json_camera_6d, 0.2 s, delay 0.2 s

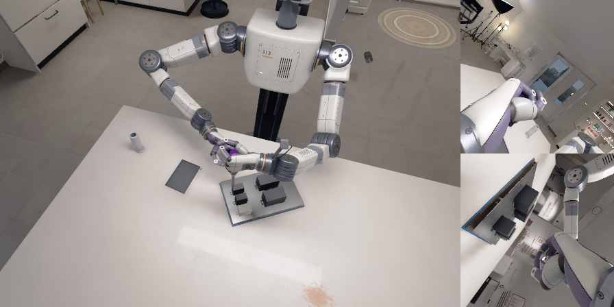R -31 52 1005, -8 92 -39, 100 7 -3, 0, tips 18 41 106, 19 54 107, 7 44 67, -10 42 59, -22 41 54. L -34 -36 818, -68 -61 39, 72 -47 52, 0, tips 36 -66 101, 20 -36 70, 6 -35 70, -9 -29 68, -21 -28 67. Base. Camera 1784, 2 -56 -83
{"right": {"position": [-0.031, 0.052, 1.005], "rotation": [-0.005, 0.394, 0.919, 0.997, 0.072, -0.025], "gripper": 0.000, "thumb": [0.018, 0.041, 0.106], "index": [0.019, 0.054, 0.107], "middle": [0.007, 0.044, 0.067], "ring": [-0.010, 0.042, 0.059], "little": [-0.022, 0.041, 0.054]}, "left": {"position": [-0.034, -0.036, 0.818], "rotation": [0.133, -0.635, -0.761, 0.717, -0.469, 0.516], "gripper": 0.000, "thumb": [0.036, -0.066, 0.101], "index": [0.020, -0.036, 0.070], "middle": [0.006, -0.035, 0.070], "ring": [-0.009, -0.029, 0.068], "little": [-0.021, -0.028, 0.067]}, "base": [0.000, 0.000, 0.000]}

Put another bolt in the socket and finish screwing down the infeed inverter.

{"right": {"position": [-0.012, 0.066, 0.997], "rotation": [-0.003, 0.383, 0.924, 0.991, 0.121, -0.048], "gripper": 0.000, "thumb": [0.018, 0.042, 0.105], "index": [0.019, 0.052, 0.106], "middle": [0.007, 0.044, 0.067], "ring": [-0.010, 0.042, 0.059], "little": [-0.022, 0.041, 0.054]}, "left": {"position": [-0.034, -0.037, 0.818], "rotation": [0.129, -0.638, -0.759, 0.717, -0.469, 0.516], "gripper": 0.000, "thumb": [0.034, -0.069, 0.100], "index": [0.022, -0.044, 0.056], "middle": [0.005, -0.043, 0.057], "ring": [-0.011, -0.042, 0.049], "little": [-0.023, -0.041, 0.048]}, "base": [0.000, 0.000, 0.000]}
